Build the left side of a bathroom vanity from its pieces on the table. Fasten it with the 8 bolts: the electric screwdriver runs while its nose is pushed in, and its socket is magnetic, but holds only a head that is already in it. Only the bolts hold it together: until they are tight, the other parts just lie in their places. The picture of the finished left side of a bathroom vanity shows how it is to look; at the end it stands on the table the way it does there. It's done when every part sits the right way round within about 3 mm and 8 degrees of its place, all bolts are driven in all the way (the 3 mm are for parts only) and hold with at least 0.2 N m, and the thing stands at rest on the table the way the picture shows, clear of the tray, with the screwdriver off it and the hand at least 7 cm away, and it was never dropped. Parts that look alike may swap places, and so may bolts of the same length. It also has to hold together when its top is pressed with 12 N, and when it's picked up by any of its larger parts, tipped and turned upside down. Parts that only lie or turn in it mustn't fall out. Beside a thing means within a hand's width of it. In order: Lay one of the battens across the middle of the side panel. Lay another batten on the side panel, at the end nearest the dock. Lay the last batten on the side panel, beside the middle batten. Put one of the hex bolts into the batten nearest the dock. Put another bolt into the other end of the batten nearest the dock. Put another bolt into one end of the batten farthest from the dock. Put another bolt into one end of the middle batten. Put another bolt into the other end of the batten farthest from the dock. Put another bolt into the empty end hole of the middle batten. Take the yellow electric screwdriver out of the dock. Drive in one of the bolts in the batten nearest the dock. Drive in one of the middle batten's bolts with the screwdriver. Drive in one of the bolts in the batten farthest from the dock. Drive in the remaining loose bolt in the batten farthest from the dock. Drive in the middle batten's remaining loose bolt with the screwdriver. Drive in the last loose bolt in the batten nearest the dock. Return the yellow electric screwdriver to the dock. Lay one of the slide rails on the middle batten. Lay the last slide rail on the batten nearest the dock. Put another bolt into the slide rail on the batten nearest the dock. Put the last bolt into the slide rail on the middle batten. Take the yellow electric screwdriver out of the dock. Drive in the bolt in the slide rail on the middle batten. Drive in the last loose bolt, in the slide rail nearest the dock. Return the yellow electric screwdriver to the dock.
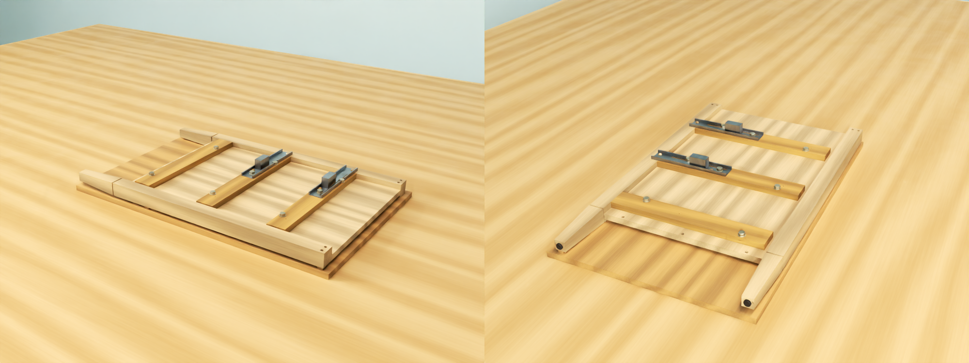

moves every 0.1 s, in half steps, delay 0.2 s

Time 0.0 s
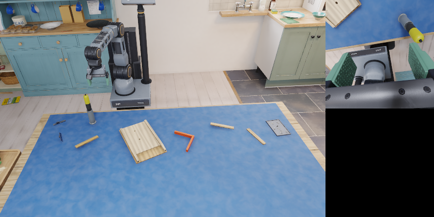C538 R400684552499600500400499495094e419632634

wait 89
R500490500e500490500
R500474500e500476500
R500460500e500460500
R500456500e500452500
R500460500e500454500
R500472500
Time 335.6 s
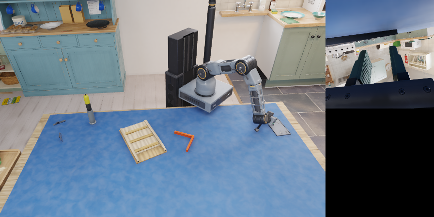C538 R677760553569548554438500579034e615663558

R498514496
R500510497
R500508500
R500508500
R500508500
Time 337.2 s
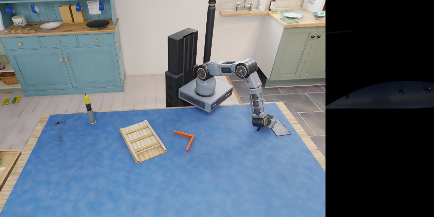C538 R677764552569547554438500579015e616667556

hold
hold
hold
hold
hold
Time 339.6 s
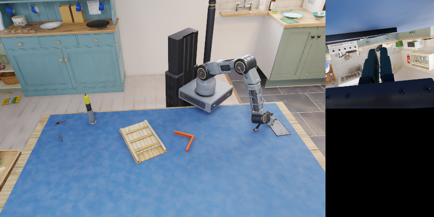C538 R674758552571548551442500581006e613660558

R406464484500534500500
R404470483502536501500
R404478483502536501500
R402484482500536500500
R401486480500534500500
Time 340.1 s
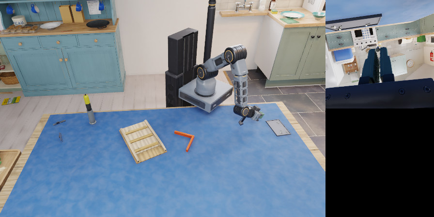C538 R652748548583548528468500595006e596645561

R398486481500532500500
R398488481500532500500
R397490482500532500500
R397490482500530500500
R397490482500528500500
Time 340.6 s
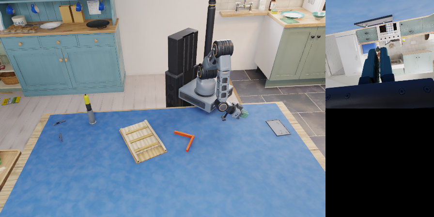C538 R625743544588547501499500600006e578638564

R398492481500528500500
R396494479502528501500
R396496477500526503500
R396498474501522506500
R396500474504522508500
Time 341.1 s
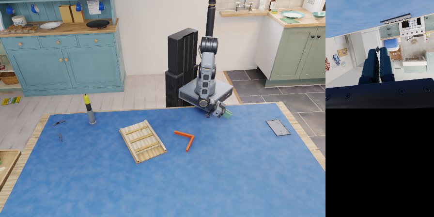C538 R598741539585547477526500597006e560635569

R397498475505520509500
R396498477506518512500
R395498475506516515500
R392500476508516516500
R391500473511514519500
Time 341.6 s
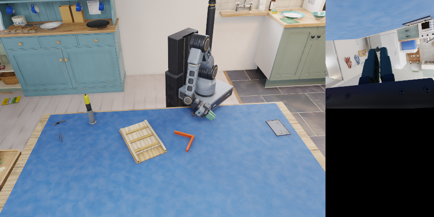C538 R574740534577552464543499590006e548634576

R393500474512510520500
R393502474512508520500
R392502478513506523500
R392504478516502525500
R392506476517500526500
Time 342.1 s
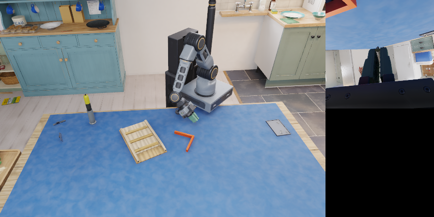C538 R543740528562568461554499584006e542634580

R390508474517500526500
R389506479516500528500
R388506480518500529500
R388504478521500532500
R388506478522500533500
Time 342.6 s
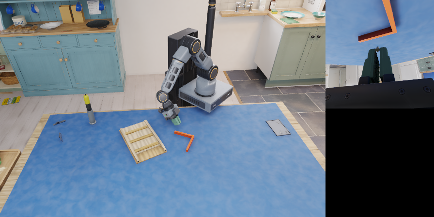C538 R514741523544585472555500584006e535638578

R389510479521500535500
R389516479521500535500
R388516478523500536500
R392516476521500537500
R398516478521500537500
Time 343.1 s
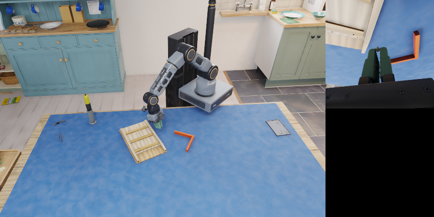C538 R485743518518598489555499584006e528648571

R409518479521500535500
R421520481519500530500
R437522483516500525500
R452522487511500521500
R467522490508500516500
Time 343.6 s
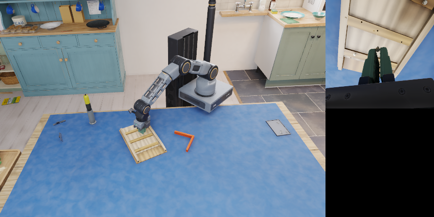C538 R460747514489599509555499583006e521664563

R483522492505498509500
R494518495
R497508498
hold
hold
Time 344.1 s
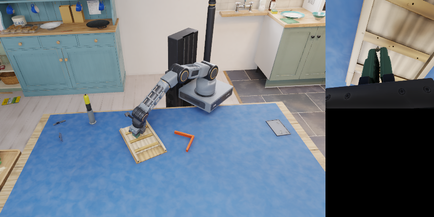C538 R452753511478596515555500584006e519674559

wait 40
R499510502
R498524503
R496534502
R494538501
R494532501
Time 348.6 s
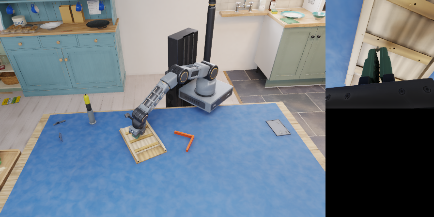C538 R452755512478596515555500584006e518676559

R496522502
R499510502
hold
hold
hold
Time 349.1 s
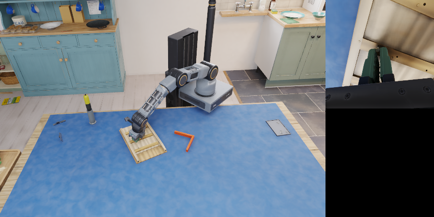C538 R450762512478596515555500584006e517680558

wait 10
R500502500
R500504500
R502506501
hold
hold
R500500500500502500500
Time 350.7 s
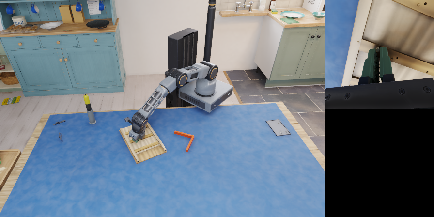C538 R451763512477596515555500584006e517681558

hold
hold
R500500500500500500515
R501500498500500500505
hold
hold
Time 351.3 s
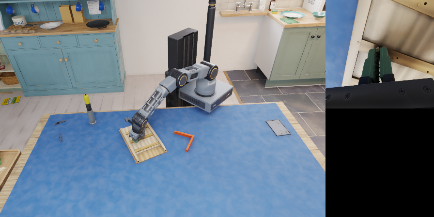C538 R451763512478596515555500583007e517681558

hold
hold
R499500502
hold
hold
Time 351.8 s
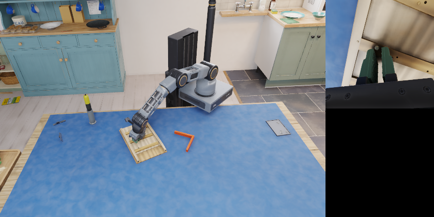C538 R451763512478596515556500583011e517681558

hold
hold
hold
hold
hold
